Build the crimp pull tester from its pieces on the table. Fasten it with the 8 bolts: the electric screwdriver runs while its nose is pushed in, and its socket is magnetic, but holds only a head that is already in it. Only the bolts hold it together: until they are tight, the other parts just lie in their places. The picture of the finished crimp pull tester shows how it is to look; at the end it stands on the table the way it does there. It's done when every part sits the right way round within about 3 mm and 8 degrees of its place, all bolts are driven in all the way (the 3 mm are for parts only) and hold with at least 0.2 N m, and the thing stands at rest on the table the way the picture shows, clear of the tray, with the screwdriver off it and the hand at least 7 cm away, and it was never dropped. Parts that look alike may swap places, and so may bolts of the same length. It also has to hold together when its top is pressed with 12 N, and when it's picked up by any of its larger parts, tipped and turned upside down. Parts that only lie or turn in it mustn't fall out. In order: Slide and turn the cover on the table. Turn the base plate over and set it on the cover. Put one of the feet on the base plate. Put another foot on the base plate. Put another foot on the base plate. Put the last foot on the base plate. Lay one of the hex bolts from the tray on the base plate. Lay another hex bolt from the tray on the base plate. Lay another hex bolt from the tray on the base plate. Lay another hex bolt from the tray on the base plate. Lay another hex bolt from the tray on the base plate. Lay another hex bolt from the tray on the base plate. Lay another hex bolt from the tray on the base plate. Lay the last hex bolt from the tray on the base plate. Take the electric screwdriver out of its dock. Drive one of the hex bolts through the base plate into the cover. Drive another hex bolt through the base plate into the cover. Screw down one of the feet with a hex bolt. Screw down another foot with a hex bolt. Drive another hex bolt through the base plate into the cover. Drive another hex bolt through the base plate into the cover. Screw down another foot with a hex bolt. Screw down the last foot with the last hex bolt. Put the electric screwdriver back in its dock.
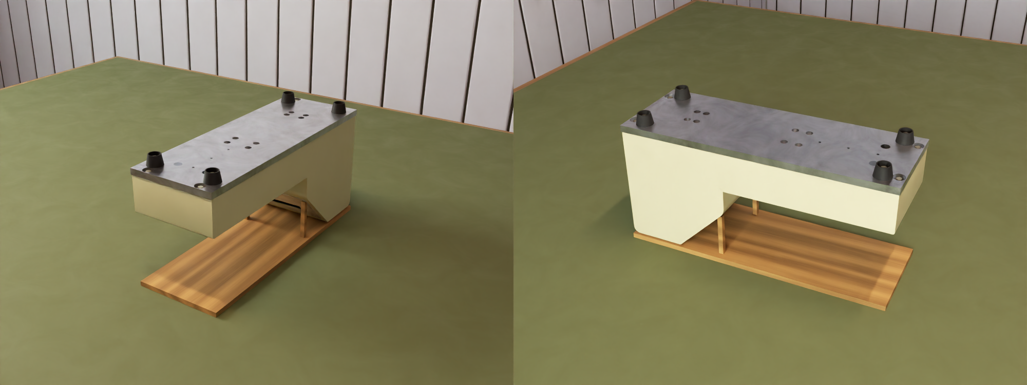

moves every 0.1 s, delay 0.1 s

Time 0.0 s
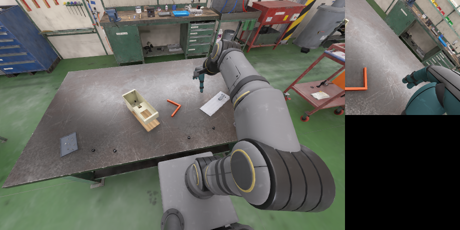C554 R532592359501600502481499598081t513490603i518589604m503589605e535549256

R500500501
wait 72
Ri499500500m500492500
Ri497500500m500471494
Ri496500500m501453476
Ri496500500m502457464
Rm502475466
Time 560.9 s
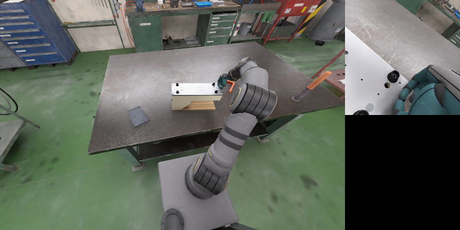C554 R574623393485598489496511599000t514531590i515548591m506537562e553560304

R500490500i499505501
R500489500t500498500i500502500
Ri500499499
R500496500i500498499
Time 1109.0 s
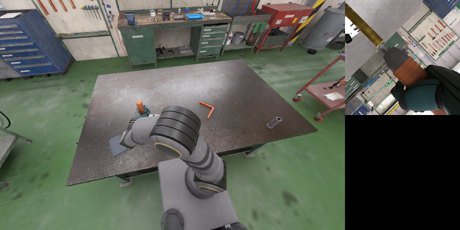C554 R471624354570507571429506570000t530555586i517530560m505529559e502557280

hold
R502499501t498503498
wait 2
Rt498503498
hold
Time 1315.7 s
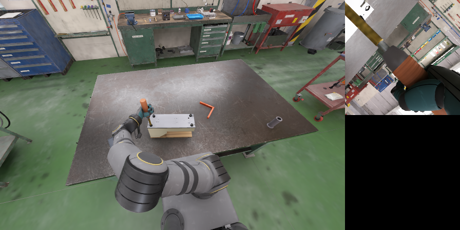C554 R476623346591506542458504591000t530555585i516530559m505529559e483570255

R500502501
hold
hold
R501501501
Rt499504498
R501502501
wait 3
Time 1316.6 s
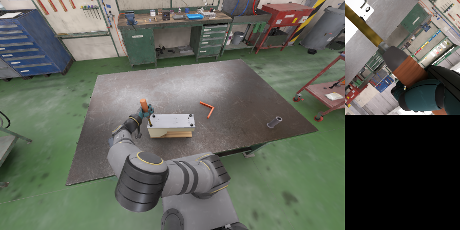C554 R476623346591506542458504591000t530555586i516530559m505529559e483570255

R500501501
Rt499504497
R500502501i502508487
hold
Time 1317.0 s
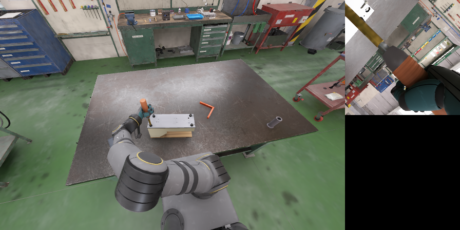C554 R475623346591506542458504591000t530555586i516530559m505529559e483570255

R501502500
hold
hold
hold
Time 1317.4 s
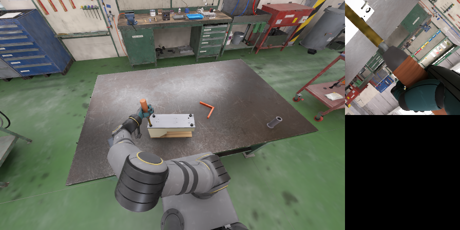C554 R476623346591506542458504591000t530555585i517530559m505529559e483570255

R502501501
hold
R502502502
R501502502
hold
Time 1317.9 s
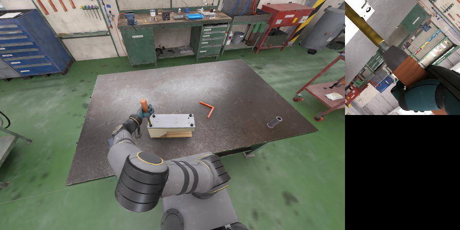C554 R476623346591507542458504591000t530555585i517530559m505529559e483570255

R500501501
hold
hold
Rt498503498
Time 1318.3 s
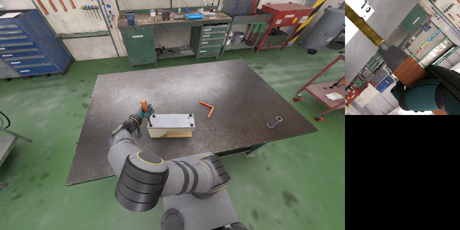C554 R476623346591507542458504591000t530555585i517530559m505529559e483570255

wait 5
R500500501t499503499
R500499501
R501497501
R501497501
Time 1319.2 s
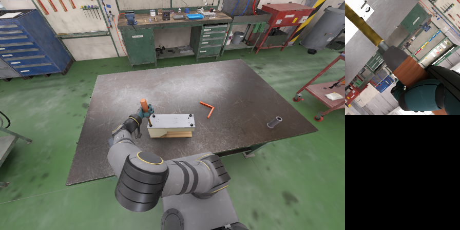C554 R476623346591507542458504591000t530555586i517530559m505529559e483570255

R501496501
R501496500
hold
hold
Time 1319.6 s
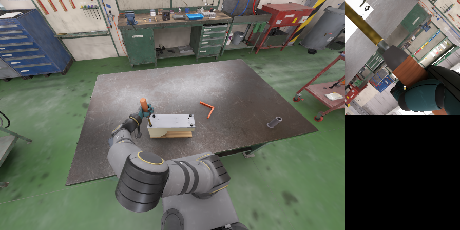C554 R476622346591506542458505590000t530554586i517530559m505529559e484569254

Rt499504497
R501499501m499510489
hold
hold
Rt498504498
hold
hold
Rm501510488
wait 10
Ri501508487
hold
Rt499504497
hold
Rm499510488
hold
hold
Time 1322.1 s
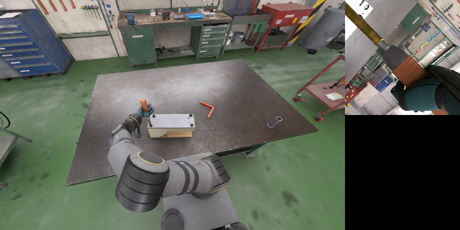C554 R476622346591506542458504590000t530555585i516530559m505529559e484569254

hold
hold
hold
Rm501510488
Rt498504498
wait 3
Rt499504498
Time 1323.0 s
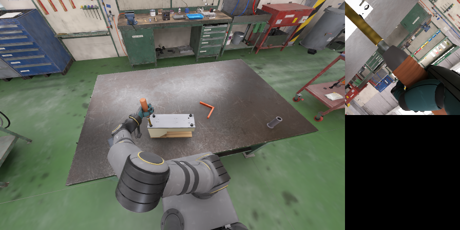C554 R476622346591506542458504590000t530555585i516530559m505529559e484569254

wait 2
R501501501
hold
R500502501
R500502500
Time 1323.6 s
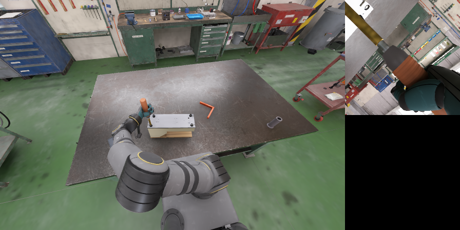C554 R476622346591506542458504591000t530555586i516530559m505529559e484570255

R501502500
R501502500
hold
hold
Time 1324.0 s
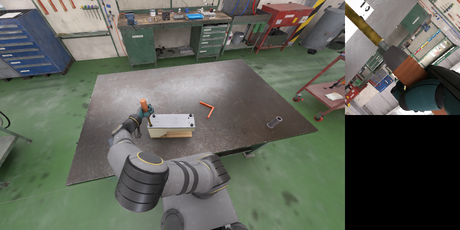C554 R476623346591506542458504591000t530555586i516530559m505529559e483570255

hold
Ri502508487
Rt498503498
R501502501
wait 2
R501501502
hold
R500501502t499504498
R500502501
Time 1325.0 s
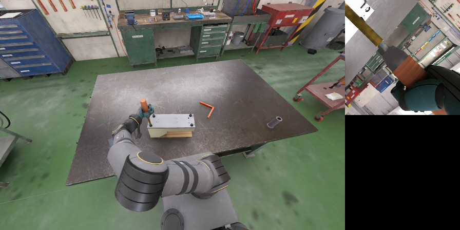C554 R476623346591506542458504591000t530555585i517530559m505529559e483570255

R500502500m500510489
hold
R501501500
hold
R502501500
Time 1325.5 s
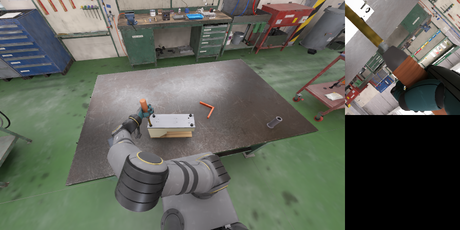C554 R475623346590506542458504590000t530555586i517530559m505529559e483570255

R502502501
hold
hold
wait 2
R501501502
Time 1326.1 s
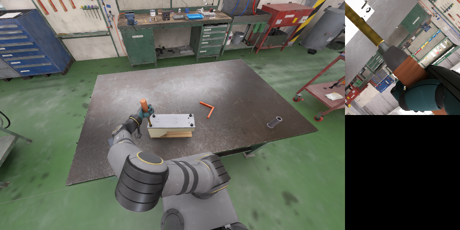C554 R476623346591507542458504591000t530555586i517530559m505529559e483570255

hold
R500502501
Rm500510488
hold
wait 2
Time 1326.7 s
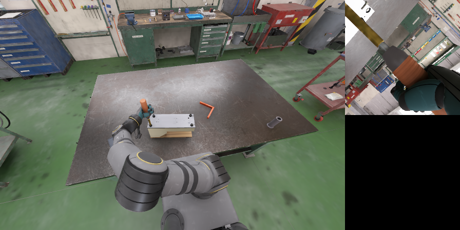C554 R475623346591507542458504590000t530555586i517530559m504529559e483570255

hold
hold
R501501501
R501500501t498505497
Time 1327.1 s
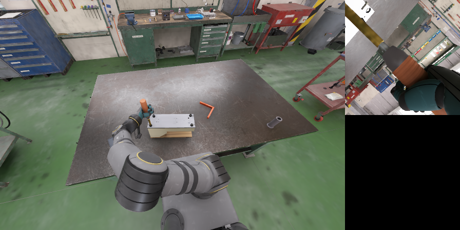C554 R475623346590507542458504590000t530555586i517530559m504529559e483570255

R501498501
R501497501
R501496501
R501495501
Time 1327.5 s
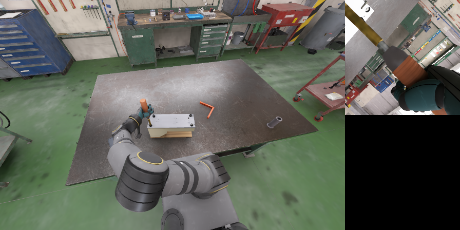C554 R476623346590506542458504590000t530555586i517530559m504529559e483570255

hold
R501496500
hold
hold
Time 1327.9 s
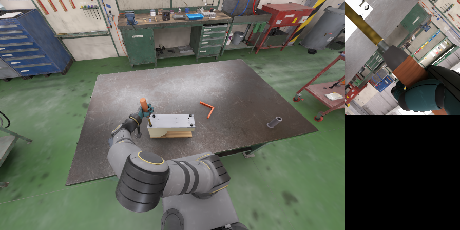C554 R476622346591506542458505590000t530555586i517530559m505529559e484569255

Rt499504497
hold
hold
hold
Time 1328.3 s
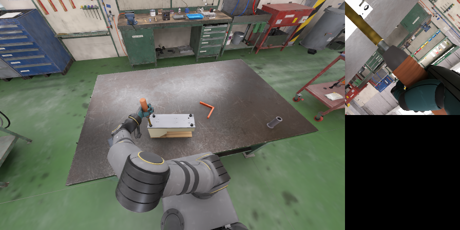C554 R476622346591506542458504590000t530555585i517530559m505529559e484569254

hold
hold
hold
hold
hold
hold
Rt498504498
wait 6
Rt498503498
hold
hold
hold
hold
Rt499504498
hold
hold
Ri501508487
hold
hold
hold
hold
Rm501510489
hold
hold
hold
hold
hold
R502501500m500510488
R502502500
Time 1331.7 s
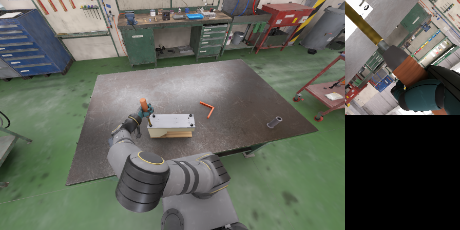C554 R476622346591506542458504590000t530555586i516530559m505529559e484569254

R502503500
R501503501
Rm500510488
hold
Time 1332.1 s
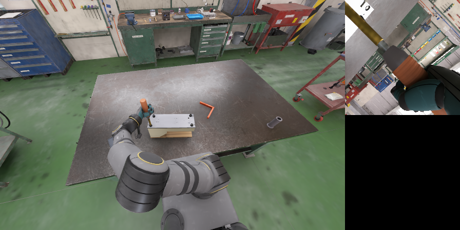C554 R476622346591506542458504591000t530555586i516530559m505529559e484569255

hold
Rm500510488
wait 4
R501502501
Ri502508487
Rt498504498
R500501501
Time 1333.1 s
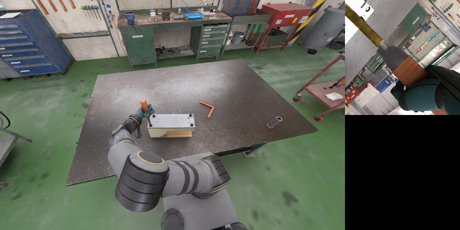C554 R476623346591507542458504591000t530555586i516530559m505529559e484569255

hold
hold
R501501500
hold
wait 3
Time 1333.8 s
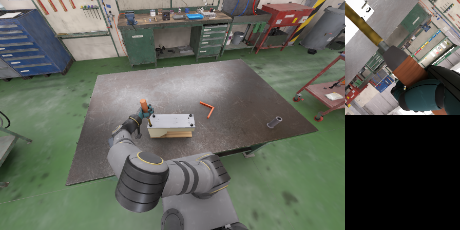C554 R476623346591506542458504591000t530555586i517530559m505529559e483570255

R502502501
hold
R502501501
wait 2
R501501502
hold
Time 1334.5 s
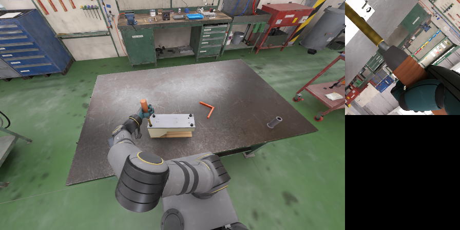C554 R476623346591507542458504591000t530555586i517530559m505529559e483570255

R500502501
hold
hold
R501501501
hold
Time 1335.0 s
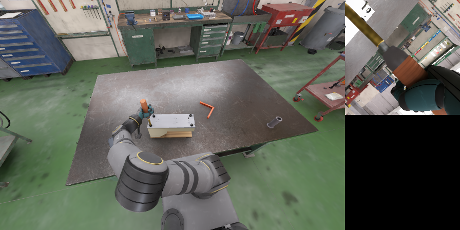C554 R476623346591507542458504591000t530555586i517530559m505529559e483570255

Rt499504497
hold
hold
hold
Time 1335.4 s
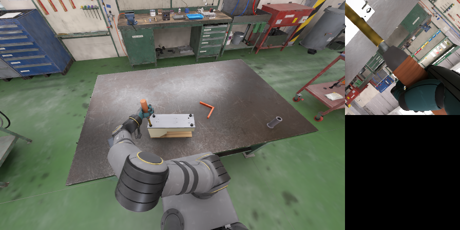C554 R476623346591507542458504591000t530555585i517530559m505529559e483570255

hold
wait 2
R501502501
hold
hold
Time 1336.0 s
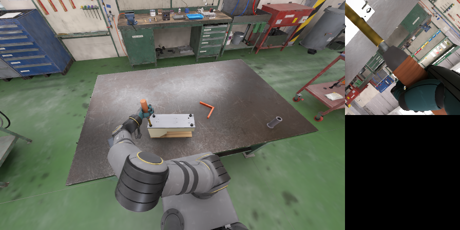C554 R476623346591507542458504591000t530555585i517530559m505529559e483570255

R501501501
hold
hold
Rt498503498
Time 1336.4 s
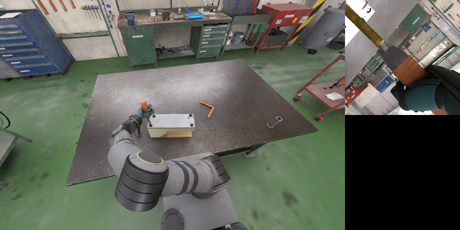C554 R476623346590507542458504590000t530555585i517530559m505529559e483570255

hold
hold
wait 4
Re503495511
hold
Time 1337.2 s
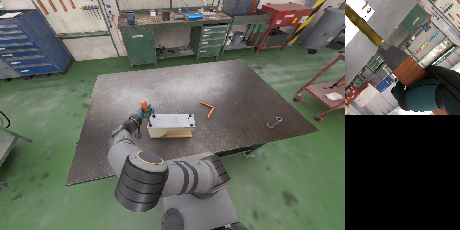C554 R476623346591507542458504591000t530555585i517530559m505529559e483570255

R501499501
R501497501
R501496500
R502496501
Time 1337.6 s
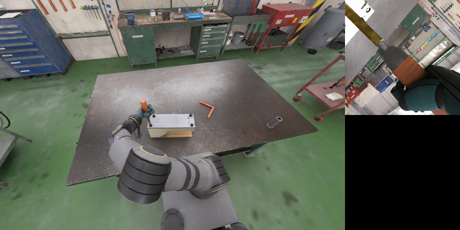C554 R476623346590507542458504590000t530555585i517530559m505529559e485568257

R502495501
R501494501
Rm500510489
hold
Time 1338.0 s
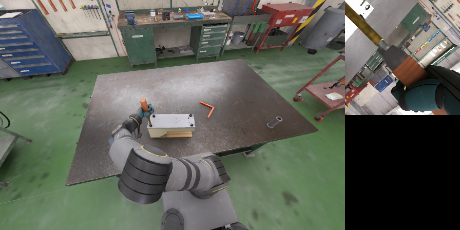C554 R476622346591506542458504590000t530555585i517530559m505529559e485567257

Rt499504498
hold
hold
hold
hold
hold
hold
Rm500510488
Ri501508487
hold
hold
hold
hold
hold
hold
Rt498504498
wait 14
Ri502508487
hold
hold
hold
hold
hold
hold
hold
R501500501
R502500502
hold
hold
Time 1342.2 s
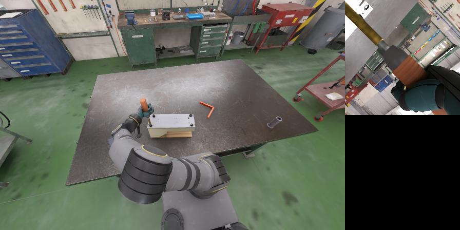C554 R476622346591506542458504590000t530555586i517530559m505529559e485567257

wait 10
Rt499504497
R501499501
hold
hold
hold
hold
hold
Rt499503498
hold
hold
Rt498503499
hold
hold
Ri501508487
hold
Rm500510487
hold
hold
